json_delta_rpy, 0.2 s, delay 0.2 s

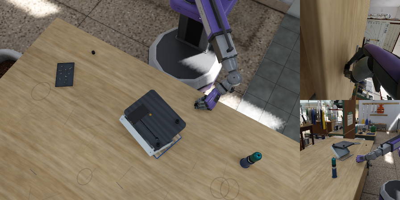R 579 321 13, 27 -74 -62, 94 35 0, 0, tips 15 34 122, 16 64 122, 6 34 78, -8 30 71, -17 31 64. Base. Camera 1144 405 1300, -33 -22 -92, -52 85 -2

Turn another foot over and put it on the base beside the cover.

{"arm": {"position": {"x": 0.4, "y": -1.5, "z": 4.2}, "rotation": {"roll": 3.9, "pitch": 1.7, "yaw": 0.1}}}
